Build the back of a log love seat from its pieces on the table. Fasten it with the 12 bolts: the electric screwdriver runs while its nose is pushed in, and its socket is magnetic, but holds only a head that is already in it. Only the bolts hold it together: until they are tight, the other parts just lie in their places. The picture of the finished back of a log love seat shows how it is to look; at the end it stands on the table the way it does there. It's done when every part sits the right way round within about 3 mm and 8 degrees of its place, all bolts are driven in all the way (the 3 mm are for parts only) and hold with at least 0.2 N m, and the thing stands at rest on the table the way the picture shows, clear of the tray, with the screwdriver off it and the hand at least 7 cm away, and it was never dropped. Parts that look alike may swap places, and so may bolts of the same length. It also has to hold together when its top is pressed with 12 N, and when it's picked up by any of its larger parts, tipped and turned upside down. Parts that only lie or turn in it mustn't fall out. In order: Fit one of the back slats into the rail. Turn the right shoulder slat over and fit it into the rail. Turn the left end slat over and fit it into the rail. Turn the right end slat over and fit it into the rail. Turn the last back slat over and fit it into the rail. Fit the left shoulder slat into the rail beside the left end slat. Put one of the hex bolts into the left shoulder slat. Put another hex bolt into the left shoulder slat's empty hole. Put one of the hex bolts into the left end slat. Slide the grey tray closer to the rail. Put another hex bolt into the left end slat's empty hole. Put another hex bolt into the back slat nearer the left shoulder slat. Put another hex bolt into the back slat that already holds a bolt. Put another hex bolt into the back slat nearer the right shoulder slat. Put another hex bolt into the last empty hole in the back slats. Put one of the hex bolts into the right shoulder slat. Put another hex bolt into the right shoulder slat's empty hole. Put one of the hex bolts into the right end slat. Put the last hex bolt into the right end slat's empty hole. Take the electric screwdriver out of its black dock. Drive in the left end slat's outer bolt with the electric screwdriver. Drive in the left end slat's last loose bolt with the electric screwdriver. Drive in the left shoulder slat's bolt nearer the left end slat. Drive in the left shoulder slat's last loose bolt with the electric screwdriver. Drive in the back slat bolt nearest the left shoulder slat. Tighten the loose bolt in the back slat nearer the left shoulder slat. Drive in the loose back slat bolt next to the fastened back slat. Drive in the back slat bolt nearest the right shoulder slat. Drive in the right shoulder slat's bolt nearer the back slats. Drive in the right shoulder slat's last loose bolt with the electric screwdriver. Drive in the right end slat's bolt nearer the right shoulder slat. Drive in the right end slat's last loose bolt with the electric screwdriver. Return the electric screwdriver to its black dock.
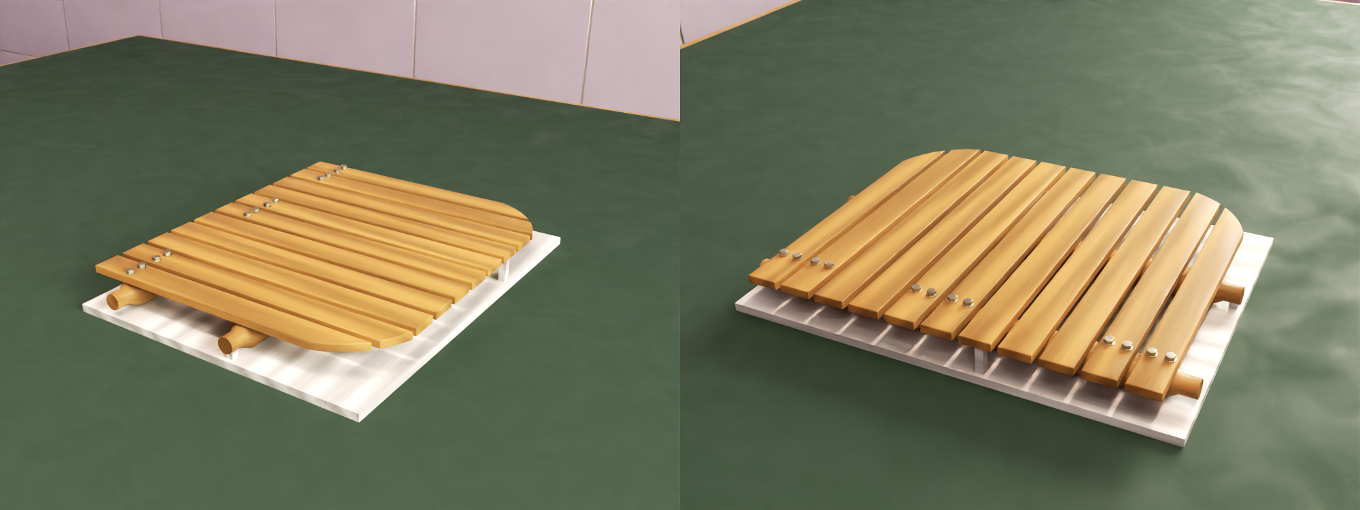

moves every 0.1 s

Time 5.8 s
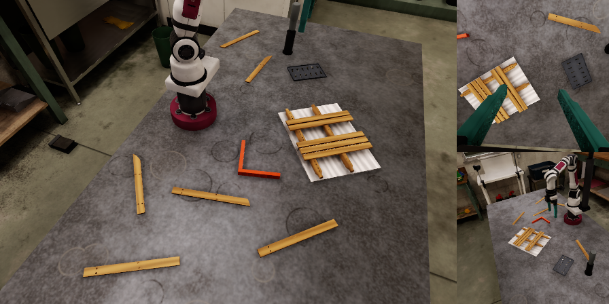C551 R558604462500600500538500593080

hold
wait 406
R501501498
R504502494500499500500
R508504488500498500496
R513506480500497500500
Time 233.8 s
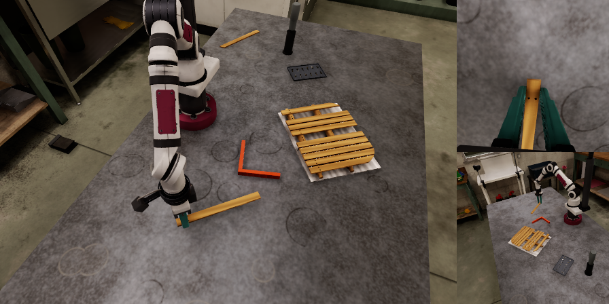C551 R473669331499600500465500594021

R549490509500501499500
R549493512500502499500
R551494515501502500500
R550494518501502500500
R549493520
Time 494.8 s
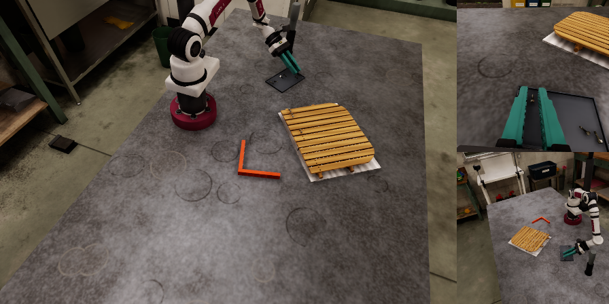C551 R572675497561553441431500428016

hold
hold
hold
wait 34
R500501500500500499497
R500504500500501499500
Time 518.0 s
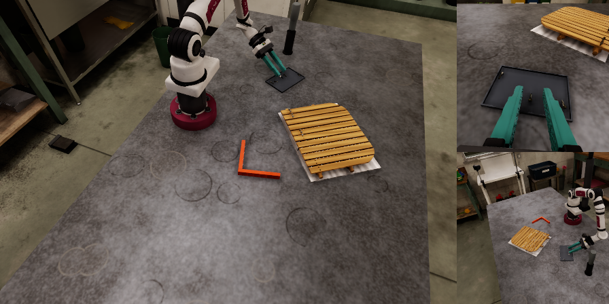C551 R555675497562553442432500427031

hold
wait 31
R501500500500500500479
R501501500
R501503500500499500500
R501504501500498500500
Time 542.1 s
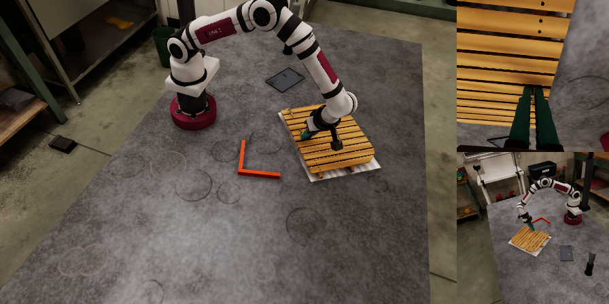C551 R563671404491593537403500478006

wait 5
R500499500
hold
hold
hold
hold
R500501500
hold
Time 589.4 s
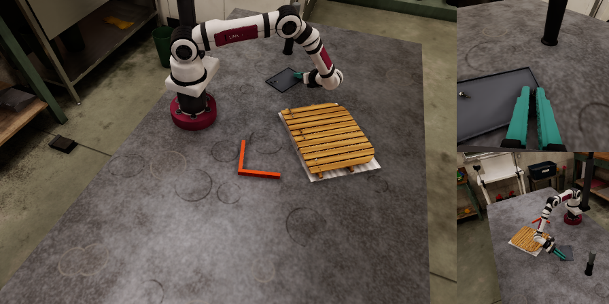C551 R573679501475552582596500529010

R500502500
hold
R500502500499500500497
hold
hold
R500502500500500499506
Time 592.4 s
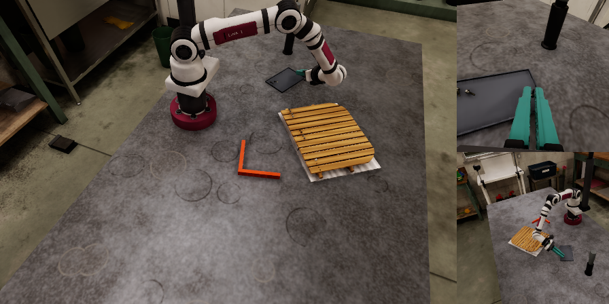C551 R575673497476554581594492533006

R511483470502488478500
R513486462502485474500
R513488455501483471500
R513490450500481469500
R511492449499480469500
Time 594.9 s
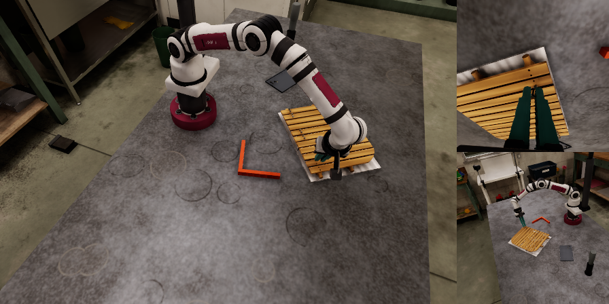C551 R569668380507593537402499519006

R499506498
hold
hold
hold
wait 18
R500501499500500499500
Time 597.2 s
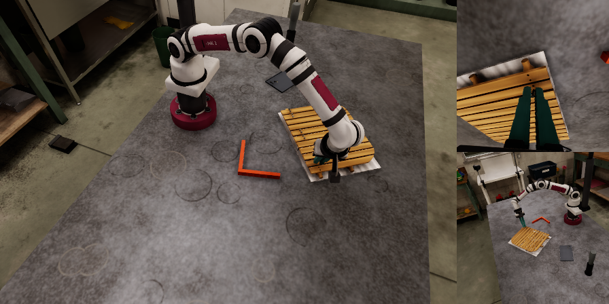C551 R569670379507593537402500519006

R501503499500500498500
R501503499499500497500
R501503499499500497500
R500502499
R500502500
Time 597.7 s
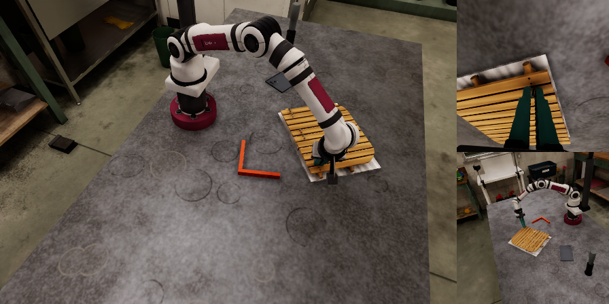C551 R569671378511593536402504519006

hold
R500501501
R500502500
R500502500
R500502500
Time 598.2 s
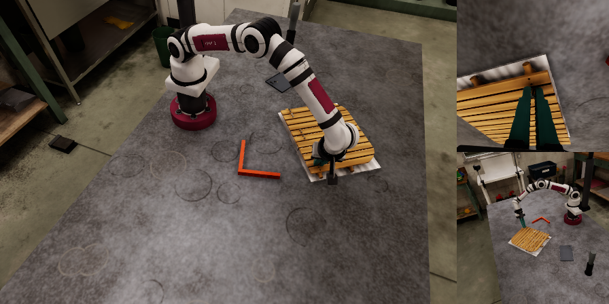C551 R569672379511593536402504519006

hold
hold
hold
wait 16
R500500500
R500498500
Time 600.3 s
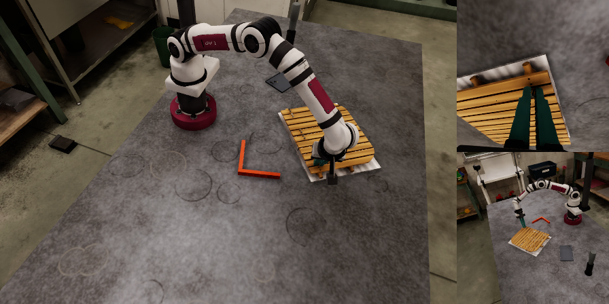C551 R569671379511593536402504520006

hold
hold
hold
R500501500
hold
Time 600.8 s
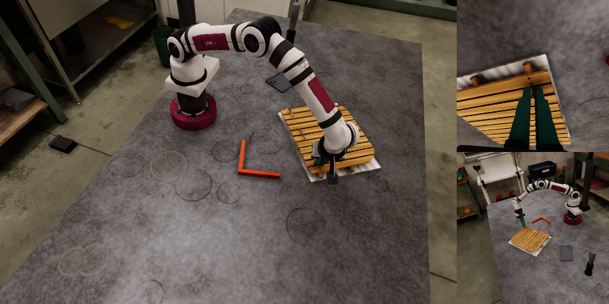C551 R569671379511593536402504519006

R500501500
R500501500
R499502500
hold
hold
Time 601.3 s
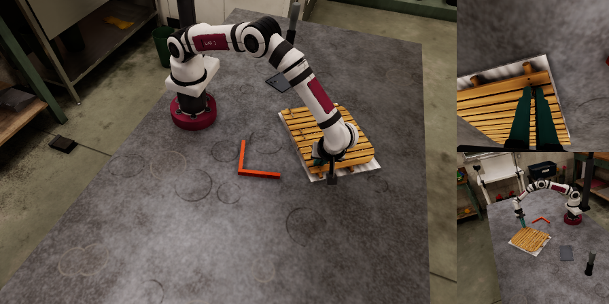C551 R569672379511593536402504520006

hold
hold
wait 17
R500499500
R500498500
R500498500
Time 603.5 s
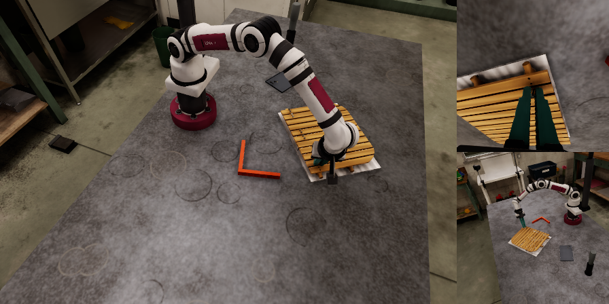C551 R569671379511593536402504520006

hold
hold
R500501500
R499502500
hold
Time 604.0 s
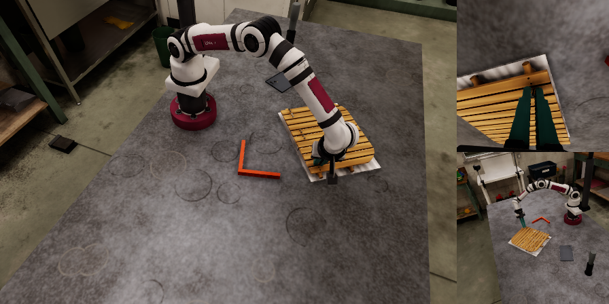C551 R569671379511593536402504519006

R500501500
R500502500
hold
hold
hold
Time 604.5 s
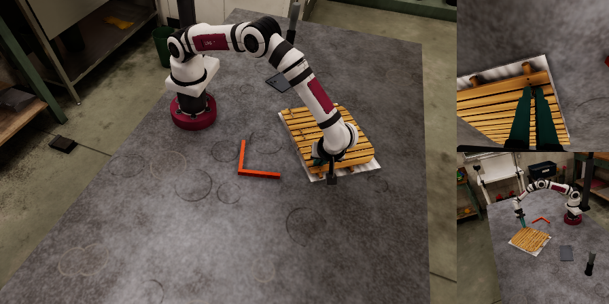C551 R569672379511593536402504519006

hold
hold
hold
hold
hold
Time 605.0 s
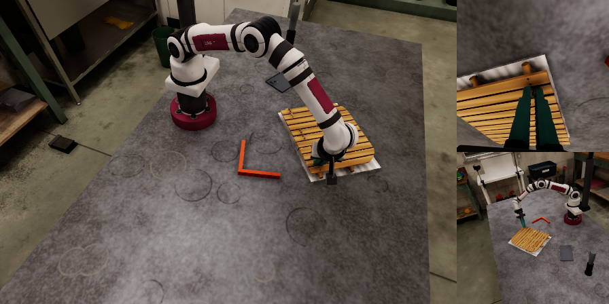C551 R569672379511593536402504519006

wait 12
R500501500
R500499500
R500498501
R501498501
hold
R500501500
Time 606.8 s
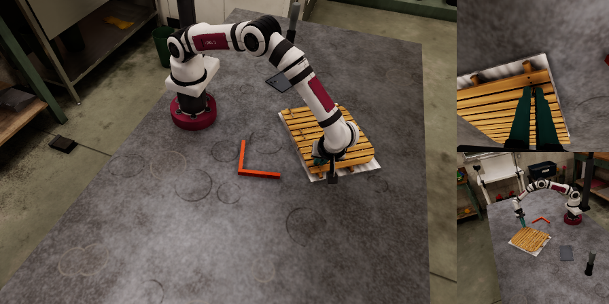C551 R569671379511593536402504519006

hold
R500501500
R500502500
R500502500
R500501500
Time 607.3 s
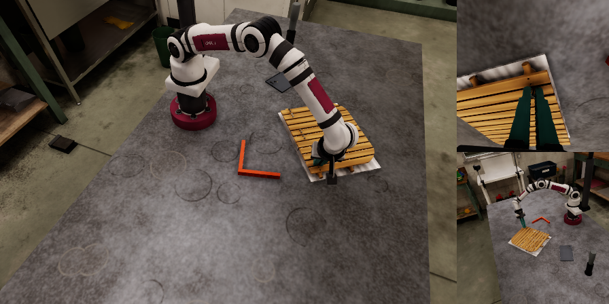C551 R569672379511593536402504519006

hold
hold
hold
hold
hold
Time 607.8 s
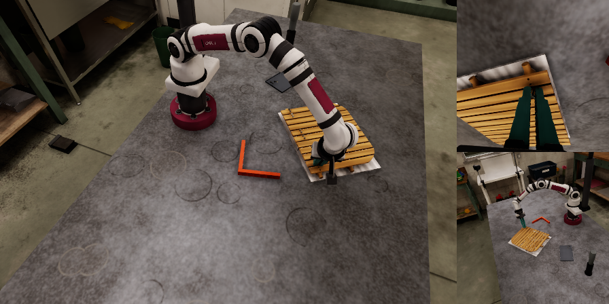C551 R569672379511593536402504519006

hold
hold
R500501500
hold
hold
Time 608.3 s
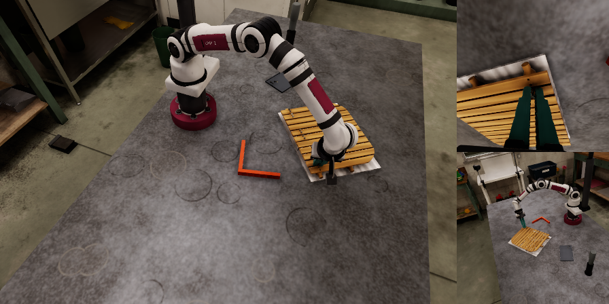C551 R569672379511593536402504519006

R500501500
hold
hold
hold
hold
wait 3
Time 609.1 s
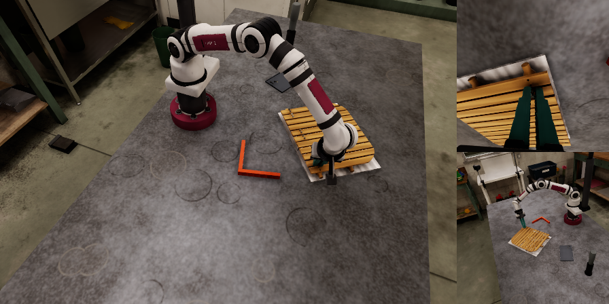C551 R569672379511593536402504519006

hold
hold
hold
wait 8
R500500501
R499500501
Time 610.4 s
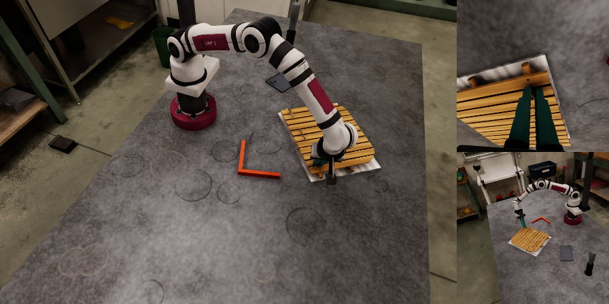C551 R569672379511593536402504519006

hold
hold
R500500500
hold
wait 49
R500500500500500500515
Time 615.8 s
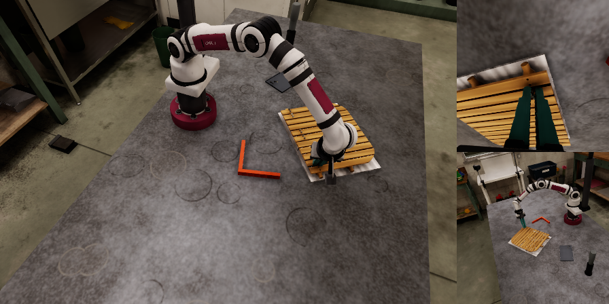C551 R569672379511593536402504519006

R500500500500500500508
hold
hold
hold
hold
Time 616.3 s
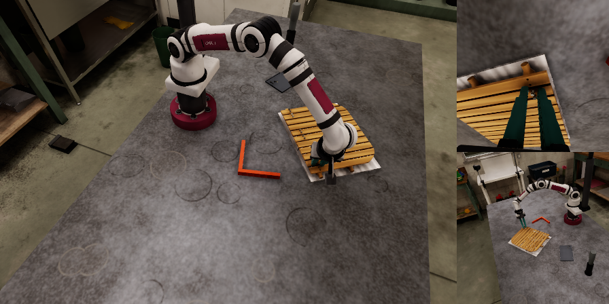C551 R569672379511593536402504520014

R500499500
R500496500
R500494502500500501500
R501492506499499503500
R503490511498497506505
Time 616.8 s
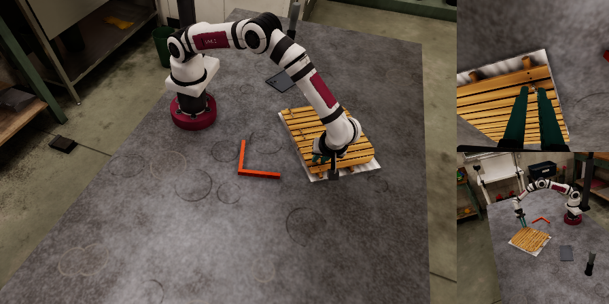C551 R569669381508593535402501518014

R503489518496495509500
R502491527494494513504
R500494536490492518500
R497497541487489520500
R493497544483487519500
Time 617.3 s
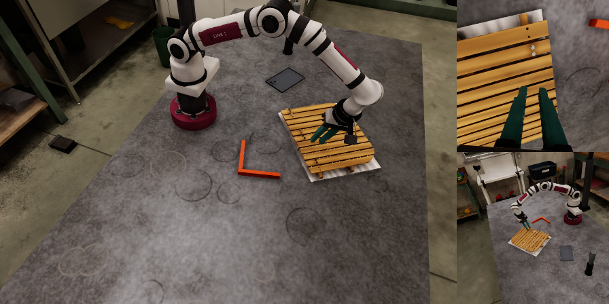C551 R570666396479596520403478507018

R489497544479485517505
R486496541476483515500
R484496537474481511508
R485496535473479506500
R487496534474478501500
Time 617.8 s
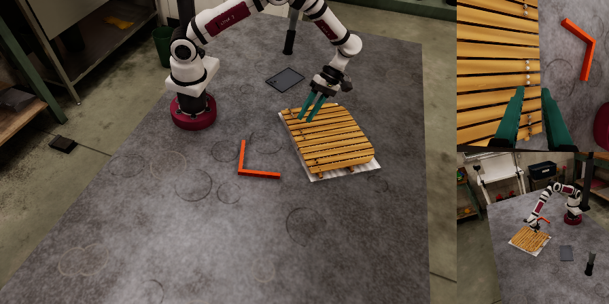C551 R563664418461585465411456492026

R489497534475476497500
R490498534477474493505
R492498535481473489500
R494499538485472486500
R496501541489471485500
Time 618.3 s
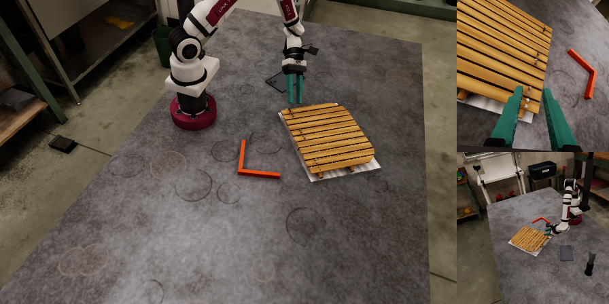C551 R558663440509562422415465461031

R496503545493470485500
R495504548498470485500
R494506551501470487500
R493507552504471489500
R492508553507472491500
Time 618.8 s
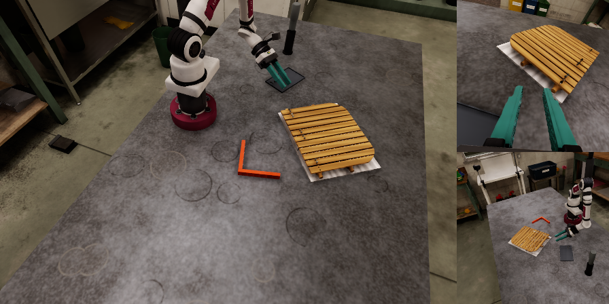C551 R554665467565551443443484420031

R490509553509473494500
R489511549509475496500
R490513541508479498500
R493514532507484500500
R495513523505490501500
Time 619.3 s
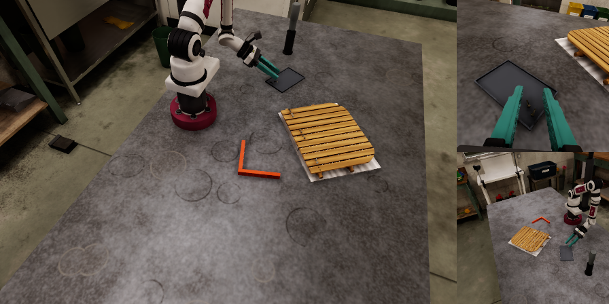C551 R549672489583552480477498403031

R497511513503494500500
R499509505
R500506501
R501503499
hold
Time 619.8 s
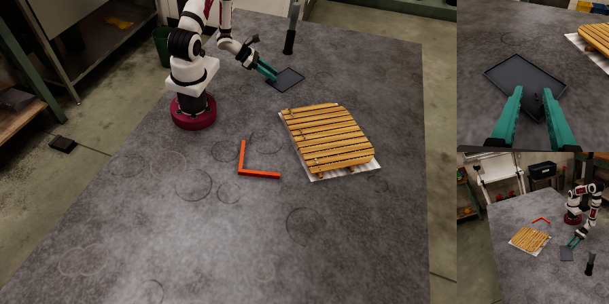C551 R549675491584552484481500402031

hold
R500500500
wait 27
R500500500500500500480
R500500499
R500501498
R500502497
R500503496
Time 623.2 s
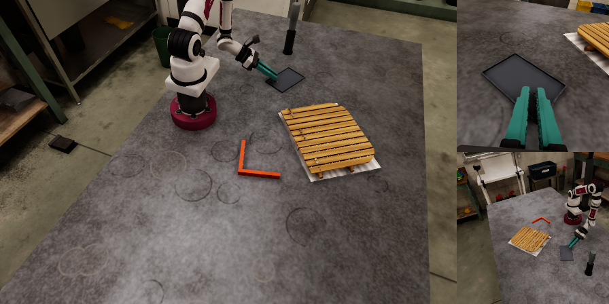C551 R549676491584552484481500402011

R501503496
R501503497
R500503498
R500504498
R500503499
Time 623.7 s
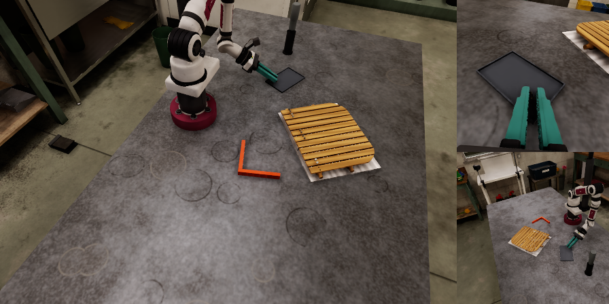C551 R549678489584552484481500402011

R500502501
R500501502
R500501502
R500500503
R501500503
